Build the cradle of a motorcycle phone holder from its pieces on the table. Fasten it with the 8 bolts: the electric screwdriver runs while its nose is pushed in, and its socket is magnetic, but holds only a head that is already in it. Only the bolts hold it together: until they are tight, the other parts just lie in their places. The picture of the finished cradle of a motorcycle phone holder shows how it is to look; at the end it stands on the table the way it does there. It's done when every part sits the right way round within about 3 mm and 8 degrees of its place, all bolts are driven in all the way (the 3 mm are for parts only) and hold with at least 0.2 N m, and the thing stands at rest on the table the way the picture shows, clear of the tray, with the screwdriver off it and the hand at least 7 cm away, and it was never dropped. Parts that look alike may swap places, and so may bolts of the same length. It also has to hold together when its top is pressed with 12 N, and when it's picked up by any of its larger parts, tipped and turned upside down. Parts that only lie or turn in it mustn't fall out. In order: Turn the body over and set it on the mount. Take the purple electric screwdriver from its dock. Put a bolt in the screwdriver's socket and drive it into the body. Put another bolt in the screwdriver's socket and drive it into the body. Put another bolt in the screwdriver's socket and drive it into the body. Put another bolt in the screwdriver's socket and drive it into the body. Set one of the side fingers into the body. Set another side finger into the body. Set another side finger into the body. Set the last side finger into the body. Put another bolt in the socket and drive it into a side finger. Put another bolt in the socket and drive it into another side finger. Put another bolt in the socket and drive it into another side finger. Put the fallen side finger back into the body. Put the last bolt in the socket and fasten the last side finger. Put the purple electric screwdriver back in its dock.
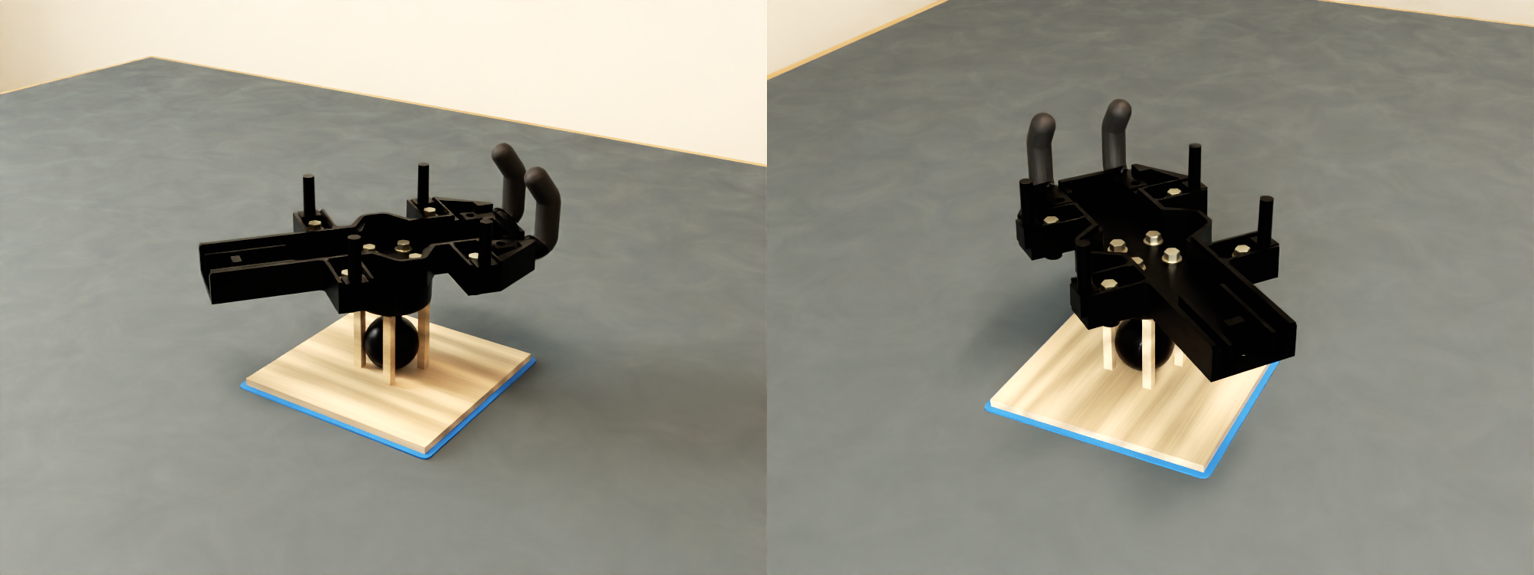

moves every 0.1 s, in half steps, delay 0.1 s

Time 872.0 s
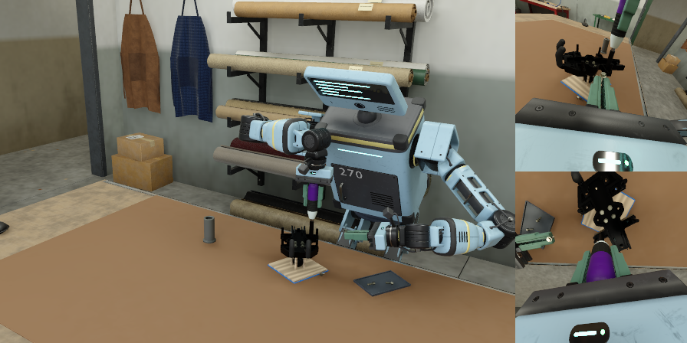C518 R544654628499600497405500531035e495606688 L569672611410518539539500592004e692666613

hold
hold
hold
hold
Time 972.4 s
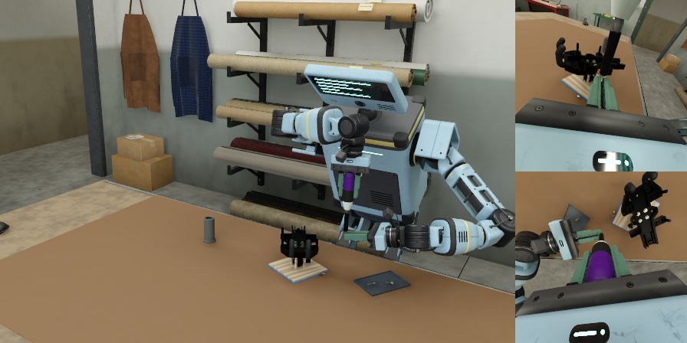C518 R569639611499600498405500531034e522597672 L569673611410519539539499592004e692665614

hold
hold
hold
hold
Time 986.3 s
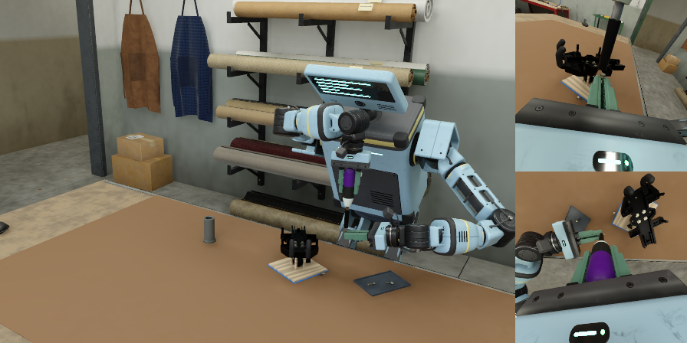C518 R568636609499600498405500531034e524596672 L569672611410518539539500592004e692665614

L498498500505500513500
L498498500508500517500
R499500502 L498496500508500517500
L499498502506500515500
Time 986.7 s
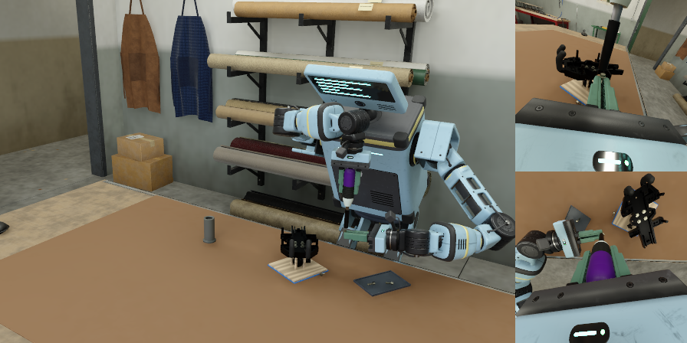C518 R568636609500600498405500531034e524596672 L568671611408507539540500592004e691670617

L498498500505498513500
L500498500504498509500
hold
L500500500
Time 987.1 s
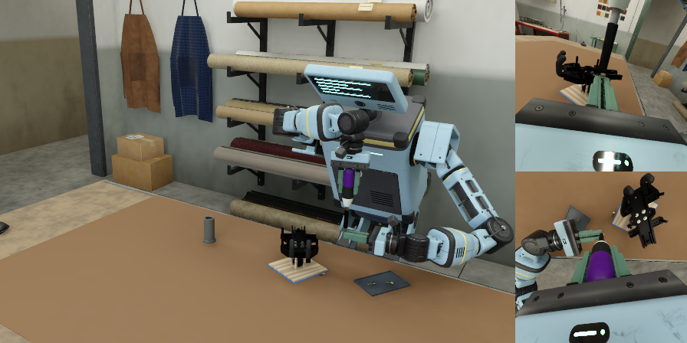C518 R568636610500600498405500531034e524596672 L568671611408498539539500592004e690675621

hold
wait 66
R501500504
R499502506
R499504506
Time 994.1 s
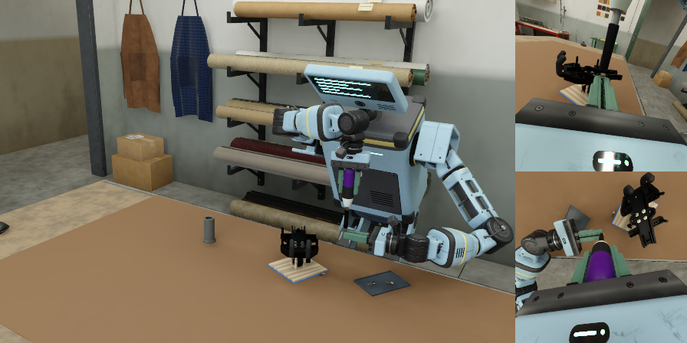C518 R568636610499600498405500530034e523596672 L568671611408499539539500592004e690675621

R499504502
R500506500
R500504500
R500504500
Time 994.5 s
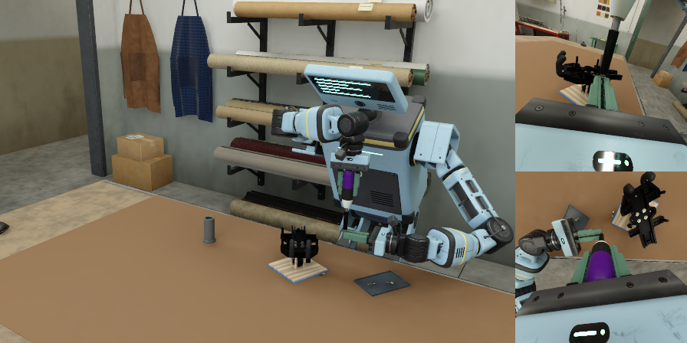C518 R568638611499600498405500530034e522597672 L568671611408499539539500592004e690675621

R500504500
R500506500
R500508500
R500510500
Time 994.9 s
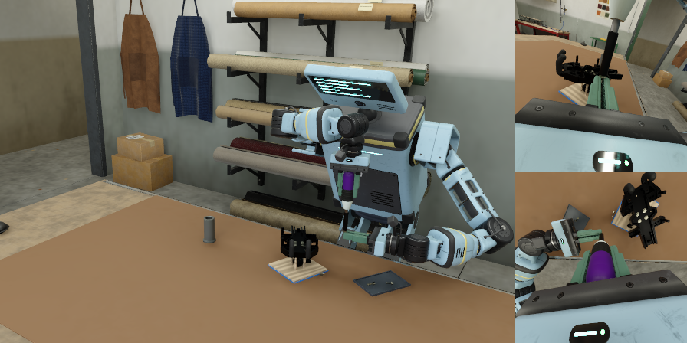C518 R568639611500600498405500531034e522597672 L568672611408499539539500592004e690675621

R500510500
hold
hold
hold
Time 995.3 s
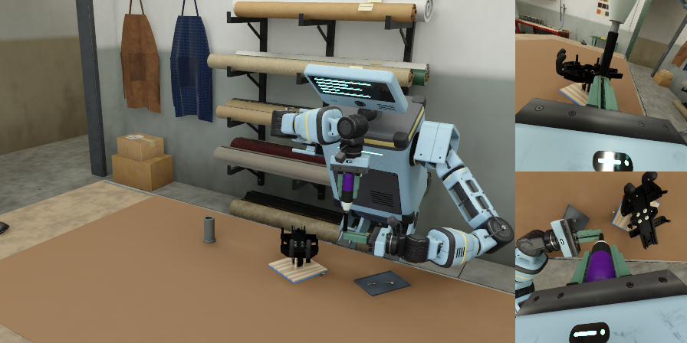C518 R568639611500600498405500530034e522598672 L568671611408499539539500592004e690675620

hold
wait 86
L500498500500500502515
R500500500 L500498500500500502514
R500496502
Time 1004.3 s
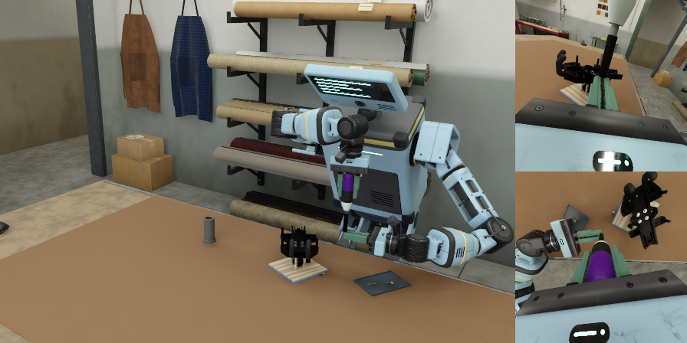C518 R568639610499600497405500531034e522598672 L568671611408499539539500592010e690675621

hold
L504502499
L522502491
R498494500 L543504482497500497491
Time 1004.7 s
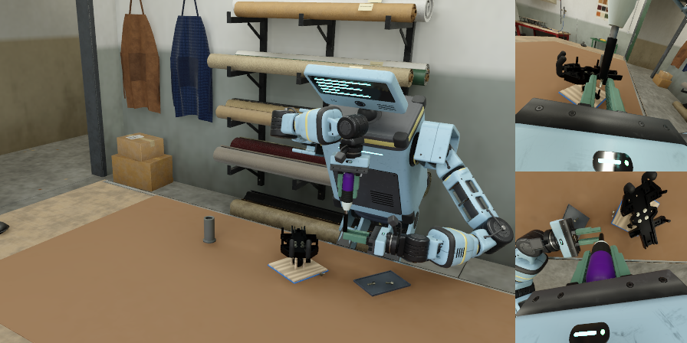C518 R568639611499600498405500531034e522598672 L568671611408498539539500592018e690675621

R487486505 L550514478484502485500
R468480513 L546524479469504472500
R440488526e448490531 L537530481452506468500
R416500536 L527532484440510471500
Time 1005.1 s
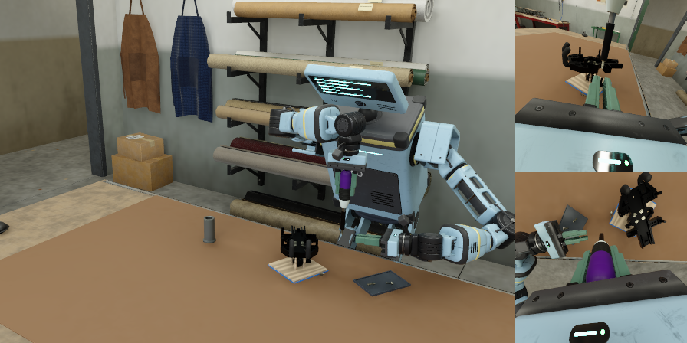C518 R565637612499600498405500531034e519597674 L578674607409513539540507591008e698668619

R405508540 L522528487435518476500
R402510539 L520524487434524480500
R404508539 L520524489435530484500e494468481
R406504538 L521522491436534488500
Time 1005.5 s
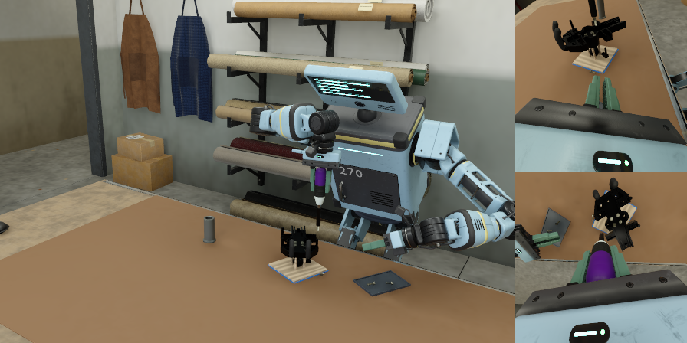C518 R545639620500600497405500531034e502598684 L583680604419547535554538575008e699658613

R412504535 L519518492438538490500
R425508530 L517518492442542489500
R453516519 L517516492444546488500
R478526509 L519516492446548488500
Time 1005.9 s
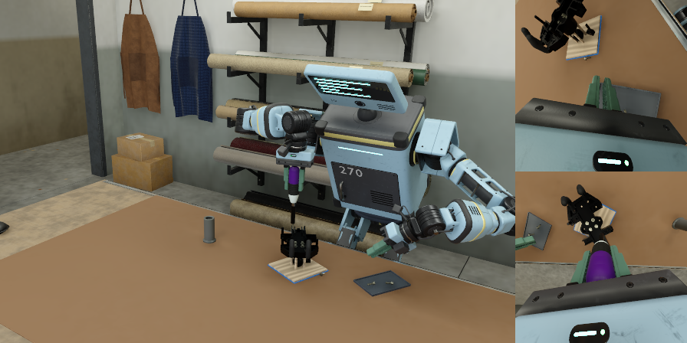C518 R526640627500600497405501531034e490601695 L587684602433569529574559533008e697654610

R495524503 L519516492450552489500
R499514502 L516514490455554490500
R502508500e500498502 L515512493457556489500
R502508500 L515510493458558489500e478488485
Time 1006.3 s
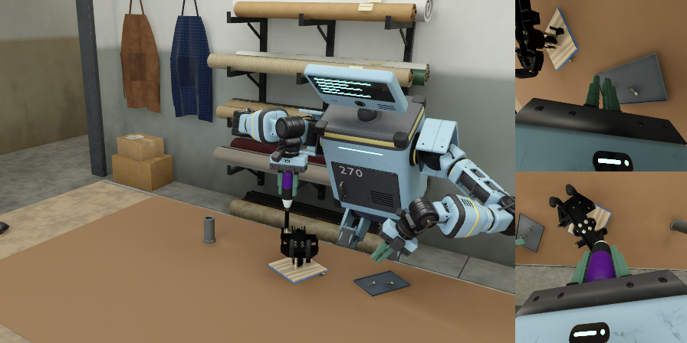C518 R523645629499600498405500530034e488604697 L591688600449583522581555479008e693652607

L515510493460562489500
L514510491462562488500
L515516494468564487500
L515510493470566486500
